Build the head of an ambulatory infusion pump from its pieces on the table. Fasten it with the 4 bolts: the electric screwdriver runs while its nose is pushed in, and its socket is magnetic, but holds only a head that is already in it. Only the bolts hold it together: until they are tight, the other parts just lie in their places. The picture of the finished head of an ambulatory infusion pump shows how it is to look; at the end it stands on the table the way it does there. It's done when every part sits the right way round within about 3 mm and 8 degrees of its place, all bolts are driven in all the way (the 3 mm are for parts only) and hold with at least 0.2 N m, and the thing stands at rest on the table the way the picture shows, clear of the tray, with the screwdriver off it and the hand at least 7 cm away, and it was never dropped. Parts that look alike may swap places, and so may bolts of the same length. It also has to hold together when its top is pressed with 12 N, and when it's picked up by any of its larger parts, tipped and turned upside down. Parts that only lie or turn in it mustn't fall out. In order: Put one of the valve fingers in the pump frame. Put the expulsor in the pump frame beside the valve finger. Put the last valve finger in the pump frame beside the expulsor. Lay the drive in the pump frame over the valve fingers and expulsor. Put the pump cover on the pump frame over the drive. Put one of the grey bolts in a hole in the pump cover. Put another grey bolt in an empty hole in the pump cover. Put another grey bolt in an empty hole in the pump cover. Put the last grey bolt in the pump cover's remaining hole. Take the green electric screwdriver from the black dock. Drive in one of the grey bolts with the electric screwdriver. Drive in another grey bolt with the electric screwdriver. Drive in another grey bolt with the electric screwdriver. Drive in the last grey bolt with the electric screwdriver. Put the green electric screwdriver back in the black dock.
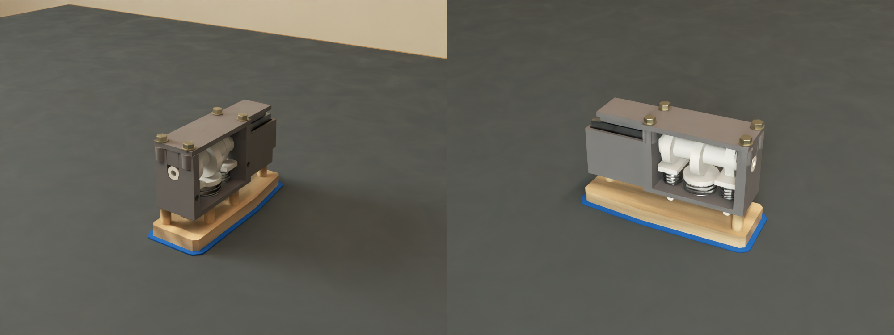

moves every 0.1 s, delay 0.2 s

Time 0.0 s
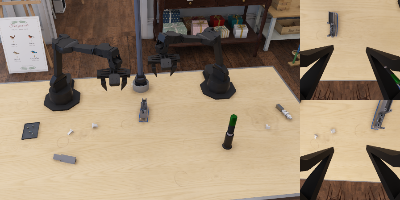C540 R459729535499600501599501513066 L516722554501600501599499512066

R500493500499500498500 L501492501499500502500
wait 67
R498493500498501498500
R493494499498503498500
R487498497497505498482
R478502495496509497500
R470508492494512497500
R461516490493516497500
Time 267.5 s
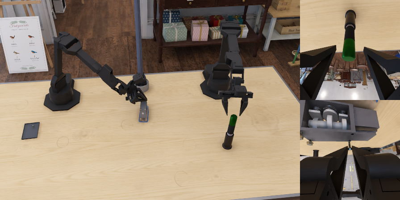C540 R496767563577562514485496599008 L597743507497586450600502498056

R505495500
R502497499499500499500
R500500499500500500500
hold
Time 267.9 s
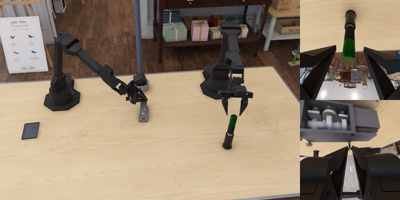C540 R497767563577563514485496599008 L597743507497586450600502498056

hold
hold
hold
hold
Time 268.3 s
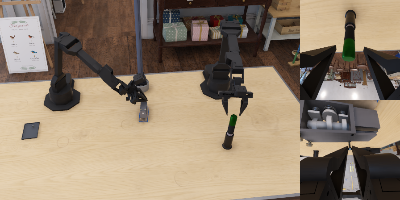C540 R497767563577563514485496599008 L597743507497586450600502498056

R500494498499501499500
R500486497499501497500
R498481498
R496479499498500496500
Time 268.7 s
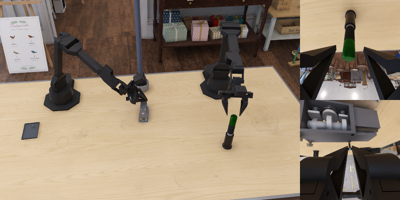C540 R497767563577563514486496599008 L597743507497586450600502498056

R494478499
R494480499499499497500
R498484499
R504489499
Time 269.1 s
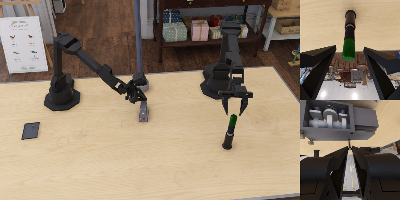C540 R495765563577562513486497599008 L597743507497586450600502498056

R506490499
hold
hold
hold
hold
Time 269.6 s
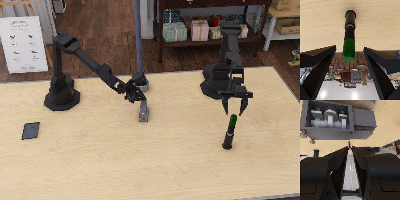C540 R495765563577562514485496599008 L597743507497586450600502498056

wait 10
R506492500
R507494500499500498500
R508495500
R509496499
R508495499
R508494499
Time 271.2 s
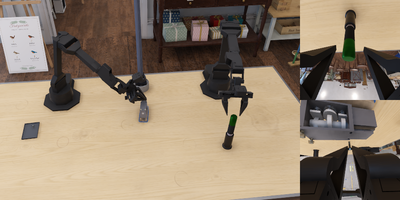C540 R495766563577562514485496599008 L597743507497586450600502498056

R507494499
R506494499499500498500
R505495499
R505495499
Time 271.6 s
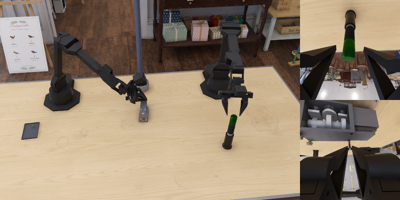C540 R496767563577562514485496599008 L597743507497586450600502498056

R506495499499500499500
hold
R504495499500501499500
R501497499500501499500
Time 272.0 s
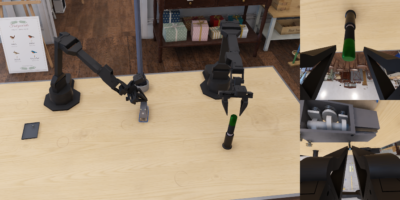C540 R496767563577563514485496599008 L597743507497586450600502498056

R500498498
hold
hold
hold
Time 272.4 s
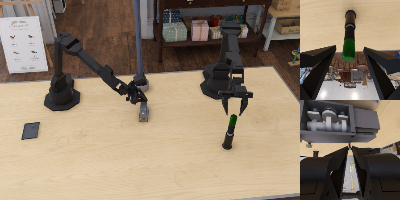C540 R497768563577563514485496599008 L597743507497586450600502498056

hold
hold
R499498499500500497500
R499498499501500494500
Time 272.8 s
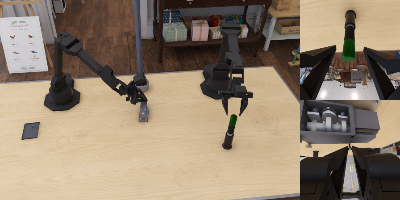C540 R497768563577563514485496599008 L597743507497586450600502498056

R498499499502500491500
R497499499504501489500
R497499499505501487500
R497499499505502487500
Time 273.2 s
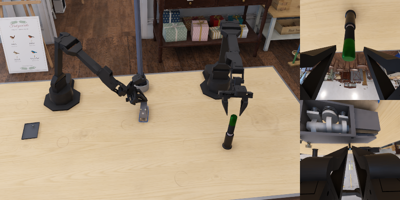C540 R496768563580558515483498599008 L597743507497586450600502498056

R498499499505502487500
R499499499505502489500
R499499498505501491500
R499499498504501493500
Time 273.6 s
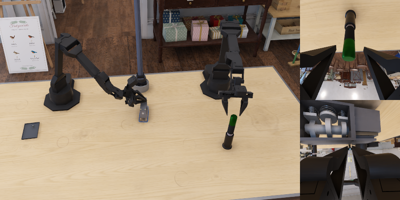C540 R495769564587546517482497598008 L597743507497586450600502498056

R499499498
R500499499
R500499499501501498500
hold
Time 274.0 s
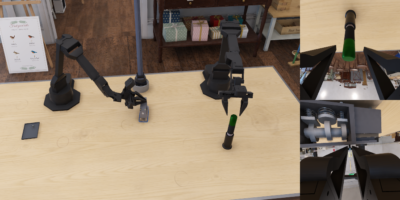C540 R495770563590540518483494598008 L597743507497586450600502498056

R500498499
hold
hold
hold
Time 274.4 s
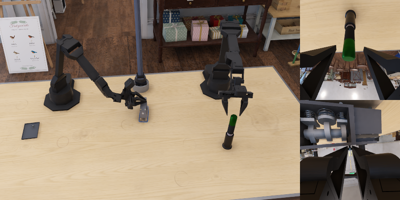C540 R495770563590539518483494598008 L597743507497586450600502498056

hold
hold
hold
hold
hold
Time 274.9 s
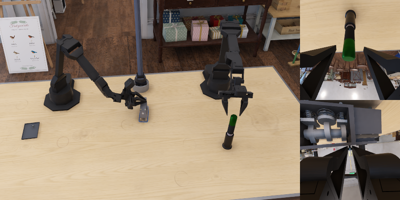C540 R495770563590539518483494598008 L597743507497586450600502498056

R500498499500500499514
R500498499500500499507
hold
hold
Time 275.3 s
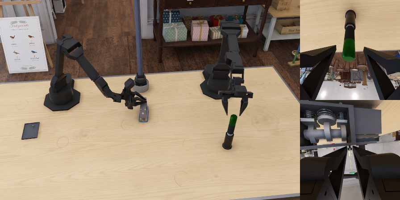C540 R495770563590540518483494598016 L597743507497586450600502498056

hold
hold
hold
hold
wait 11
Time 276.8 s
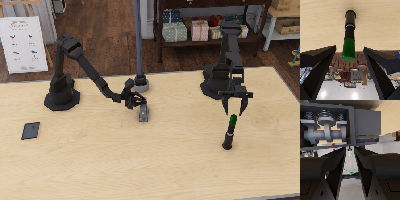C540 R495770564590540518483494598015 L597743507497586450600502498056

hold
hold
hold
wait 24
R500491499
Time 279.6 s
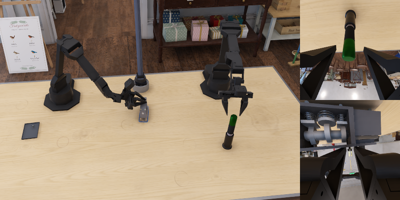C540 R494770564590540518483494598015 L597743507497586450600502498056

R499484498499500497500
R496479498
R493475496
R487469493501502497500
R481467489504504498500
R473466484509507500500
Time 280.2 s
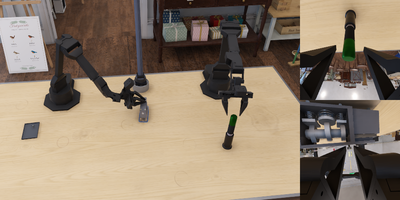C540 R493768563590540518483494598015 L597743507497586450600502498056

R466466479514510501500
R460467474519514503500
R456469469523517505500
R455472467525520506500
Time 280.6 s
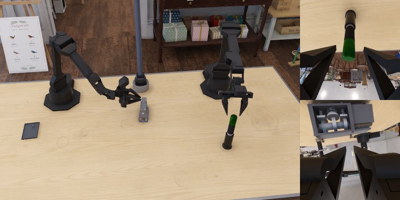C540 R484761558590540516492480598015 L597743507497586450600502498056

R455474467525521507500
R454477469525522507500
R454479471524523507500
R452483474524524506500
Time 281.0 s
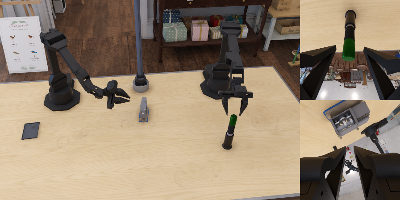C540 R470755547589546508518450585015 L597743507497586450600502498056

R451488478524525506500
R448493482524526506500
R446497486524527505500
R444500488524528505500
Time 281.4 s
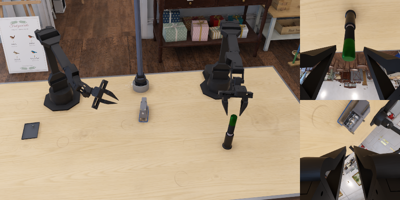C540 R455752538585553498545430556015 L597743507497586450600502498056

R444502489524528504500
R444503490524529504500
R444503491524529504500
R445504492524530504500
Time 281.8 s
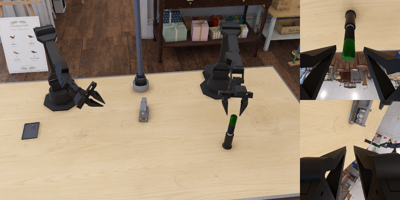C540 R437753534579560488562423515015 L597743507497586450600502498056

R445504492523530503500
R446502491522531503500
R447500489521532502500
R448500489520532502500
